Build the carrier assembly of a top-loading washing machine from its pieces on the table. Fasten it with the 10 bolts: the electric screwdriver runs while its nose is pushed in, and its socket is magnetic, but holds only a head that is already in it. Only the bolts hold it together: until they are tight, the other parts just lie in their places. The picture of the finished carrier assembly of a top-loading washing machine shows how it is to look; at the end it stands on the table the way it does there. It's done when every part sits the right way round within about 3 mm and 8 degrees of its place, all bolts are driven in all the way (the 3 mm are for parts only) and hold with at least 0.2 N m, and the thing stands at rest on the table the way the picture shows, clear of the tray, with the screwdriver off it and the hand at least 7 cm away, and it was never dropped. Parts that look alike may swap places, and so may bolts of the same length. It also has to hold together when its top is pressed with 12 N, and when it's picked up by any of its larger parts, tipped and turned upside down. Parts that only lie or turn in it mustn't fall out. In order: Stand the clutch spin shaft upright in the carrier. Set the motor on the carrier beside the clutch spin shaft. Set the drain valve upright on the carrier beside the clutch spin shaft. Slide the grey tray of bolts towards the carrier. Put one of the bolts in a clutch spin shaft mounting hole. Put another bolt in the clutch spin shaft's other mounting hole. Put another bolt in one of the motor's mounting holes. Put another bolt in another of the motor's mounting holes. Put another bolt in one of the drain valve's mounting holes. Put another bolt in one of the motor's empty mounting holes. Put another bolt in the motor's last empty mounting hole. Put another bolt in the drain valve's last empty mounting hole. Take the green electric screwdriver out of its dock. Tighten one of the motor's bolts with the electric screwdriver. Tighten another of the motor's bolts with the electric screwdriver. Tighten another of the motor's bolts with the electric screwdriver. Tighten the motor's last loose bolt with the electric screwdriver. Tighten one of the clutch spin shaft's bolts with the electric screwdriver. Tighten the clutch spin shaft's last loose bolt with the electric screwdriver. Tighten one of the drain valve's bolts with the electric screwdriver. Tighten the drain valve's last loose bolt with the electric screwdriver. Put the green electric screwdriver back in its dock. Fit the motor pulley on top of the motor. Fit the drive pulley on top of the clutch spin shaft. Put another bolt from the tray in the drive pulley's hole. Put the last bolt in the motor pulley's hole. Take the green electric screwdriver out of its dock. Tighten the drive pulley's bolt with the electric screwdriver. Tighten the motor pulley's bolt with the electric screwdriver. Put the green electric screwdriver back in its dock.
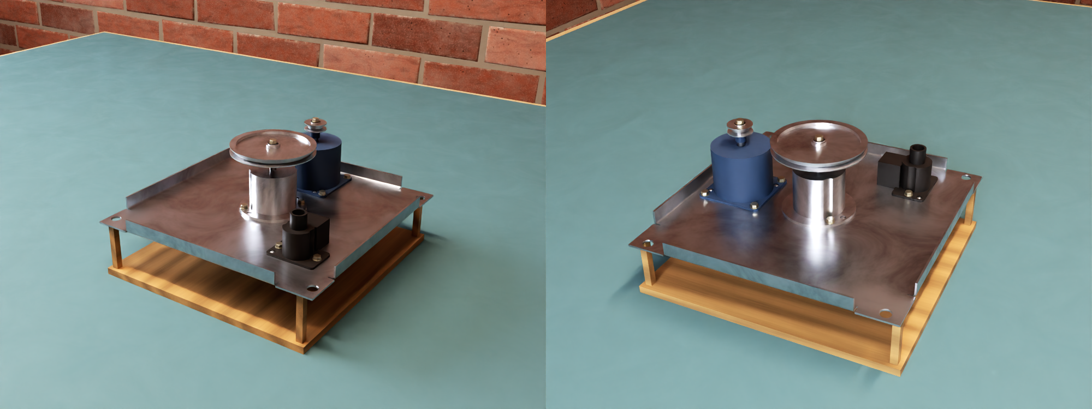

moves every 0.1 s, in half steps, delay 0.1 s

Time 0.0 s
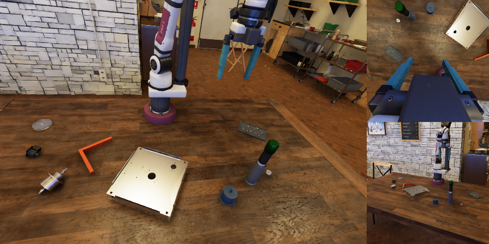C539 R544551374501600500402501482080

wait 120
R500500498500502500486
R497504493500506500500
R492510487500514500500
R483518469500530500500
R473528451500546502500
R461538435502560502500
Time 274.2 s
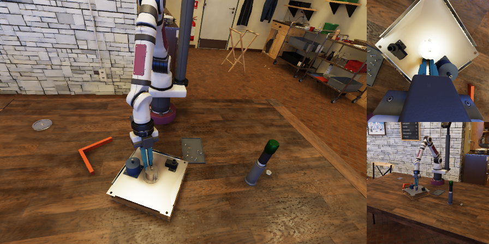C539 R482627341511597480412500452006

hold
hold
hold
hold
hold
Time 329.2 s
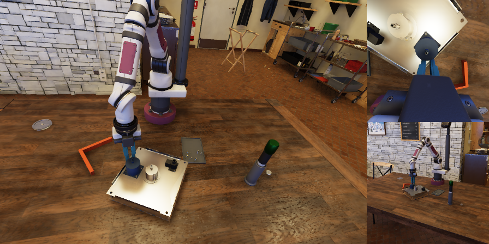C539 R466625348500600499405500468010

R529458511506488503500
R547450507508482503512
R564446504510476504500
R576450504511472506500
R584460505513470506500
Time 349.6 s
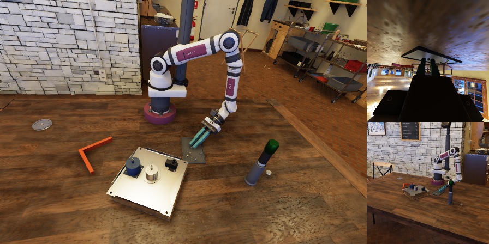C539 R524639382436557448563501423012

hold
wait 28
R500498500
R502496500
R502490498498502498500
R501478496495508493500
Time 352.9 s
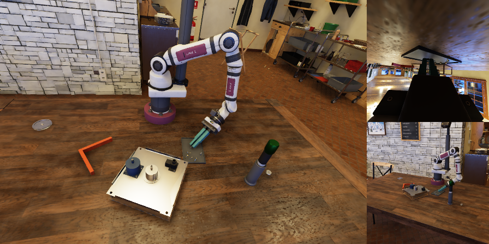C539 R524639382436557448563501423006

R499466492490516486500
R498458488481530477500
R497454483475542468500
R495454479471550463500
R493456479469554463500
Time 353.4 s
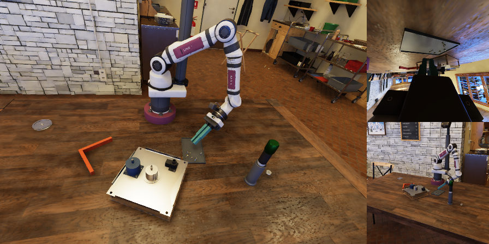C539 R524629379437564456539477411006

R493460479469556465500
R495464479469558467500
R495468479468560469500
R493470479468562469500
R493474479470562471500
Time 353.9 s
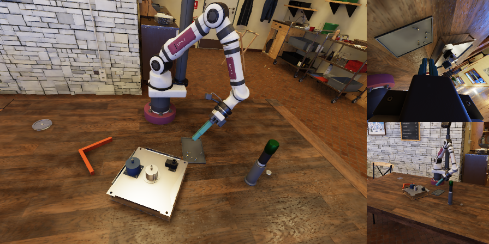C539 R523619373439573470478448418006

R493476479470562473500
R493480479471564475500
R493484479471566477500
R493486477473566480500
R493486477472566482500
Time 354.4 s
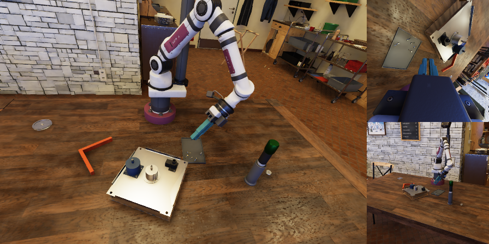C539 R521613367443581484430442457006

R491486478474566484500
R491488478474568484500
R491490478476568486500
R491492482479562489500
R494496489487538494500
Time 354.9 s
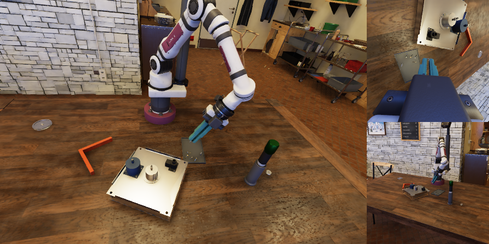C539 R519610361451587498415452522006

R499498496
hold
hold
hold
hold
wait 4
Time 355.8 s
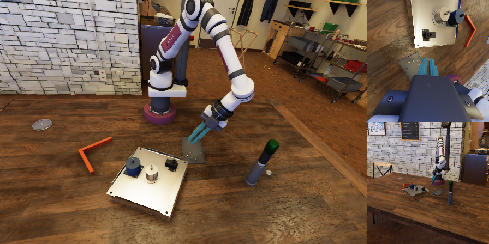C539 R518609359453588501419456538006

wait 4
R497498495494520497500
R492496487487548494500
R491496480483566493500
R489496478481572495500
R489496480481572495500
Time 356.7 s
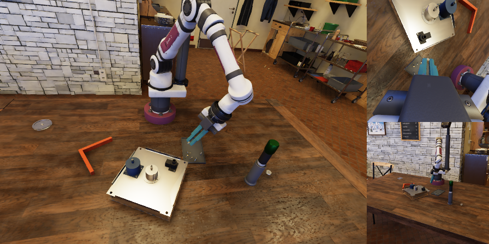C539 R516608356459591511442465574006

R487494480482572497500
R487496480486574500500
R487500480486574500500
R487502480488572502500
R487504480489572504500
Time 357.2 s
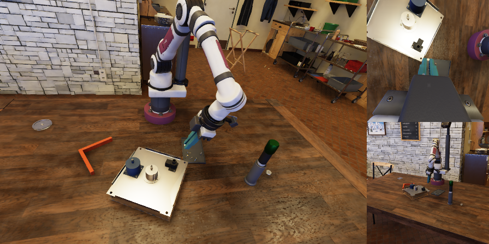C539 R512607350471593523503477597006

R487506478491574505500
R485510477493574507500
R485512479495574509500
R485514479495574509500
R483518479496574510500
